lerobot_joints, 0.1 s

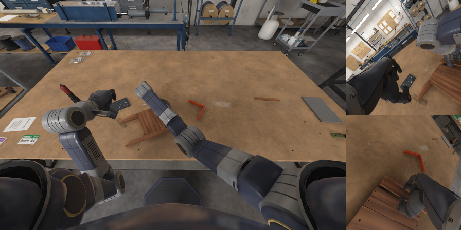R joints -38 57 -6 37 -21 -101 105, 541 73 76, -7 18 -98, 38 -90 -19, 11, tips 18 30 106, 17 66 108, 6 45 63, -10 43 56, -22 42 51. L joints 29 16 -8 133 19 -92 -9, 449 270 254, 34 0 -94, -94 0 -34, 27, tips 16 -18 106, 16 -76 107, 6 -44 74, -10 -40 66, -21 -39 60. Torso joints 579. Base. Head 0 55. Camera 106 1 670, 57 0 -82, 0 -100 0
{"right_j1.pos": -37.6, "right_j2.pos": 56.9, "right_j3.pos": -5.5, "right_j4.pos": 37.5, "right_j5.pos": -21.0, "right_j6.pos": -101.2, "right_j7.pos": 104.6, "right_grip.pos": 11, "right_thumb_x.pos": 17.6, "right_thumb_y.pos": 29.7, "right_thumb_z.pos": 106.4, "right_index_x.pos": 17.4, "right_index_y.pos": 65.9, "right_index_z.pos": 107.7, "right_middle_x.pos": 6.2, "right_middle_y.pos": 44.9, "right_middle_z.pos": 62.6, "right_ring_x.pos": -10.2, "right_ring_y.pos": 43.2, "right_ring_z.pos": 55.8, "right_little_x.pos": -21.8, "right_little_y.pos": 41.9, "right_little_z.pos": 50.6, "left_j1.pos": 29.2, "left_j2.pos": 15.8, "left_j3.pos": -8.1, "left_j4.pos": 132.5, "left_j5.pos": 19.1, "left_j6.pos": -92.0, "left_j7.pos": -9.2, "left_grip.pos": 28, "left_thumb_x.pos": 16.4, "left_thumb_y.pos": -18.1, "left_thumb_z.pos": 106.2, "left_index_x.pos": 16.2, "left_index_y.pos": -75.8, "left_index_z.pos": 107.4, "left_middle_x.pos": 6.4, "left_middle_y.pos": -43.9, "left_middle_z.pos": 73.8, "left_ring_x.pos": -10.3, "left_ring_y.pos": -40.0, "left_ring_z.pos": 65.7, "left_little_x.pos": -20.8, "left_little_y.pos": -38.8, "left_little_z.pos": 59.7, "t1.pos": 579.2, "forward.pos": 0.0, "left.pos": 0.0, "turn_left.pos": 0.0, "pan.pos": -0.1, "tilt.pos": 54.9}

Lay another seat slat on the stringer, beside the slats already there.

{"right_j1.pos": -37.6, "right_j2.pos": 56.5, "right_j3.pos": -5.5, "right_j4.pos": 37.2, "right_j5.pos": -20.9, "right_j6.pos": -100.2, "right_j7.pos": 104.8, "right_grip.pos": 0, "right_thumb_x.pos": 18.3, "right_thumb_y.pos": 41.4, "right_thumb_z.pos": 100.5, "right_index_x.pos": 19.5, "right_index_y.pos": 54.1, "right_index_z.pos": 101.9, "right_middle_x.pos": 6.2, "right_middle_y.pos": 44.9, "right_middle_z.pos": 62.5, "right_ring_x.pos": -10.7, "right_ring_y.pos": 42.6, "right_ring_z.pos": 55.6, "right_little_x.pos": -22.1, "right_little_y.pos": 41.9, "right_little_z.pos": 50.5, "left_j1.pos": 29.2, "left_j2.pos": 15.8, "left_j3.pos": -8.1, "left_j4.pos": 132.5, "left_j5.pos": 19.2, "left_j6.pos": -92.0, "left_j7.pos": -9.2, "left_grip.pos": 28, "left_thumb_x.pos": 16.2, "left_thumb_y.pos": -18.3, "left_thumb_z.pos": 106.7, "left_index_x.pos": 15.6, "left_index_y.pos": -75.7, "left_index_z.pos": 107.4, "left_middle_x.pos": 6.4, "left_middle_y.pos": -43.9, "left_middle_z.pos": 73.9, "left_ring_x.pos": -10.3, "left_ring_y.pos": -40.0, "left_ring_z.pos": 65.6, "left_little_x.pos": -20.6, "left_little_y.pos": -38.8, "left_little_z.pos": 59.8, "t1.pos": 579.2, "forward.pos": 0.0, "left.pos": -0.2, "turn_left.pos": 0.0, "pan.pos": -0.1, "tilt.pos": 54.9}
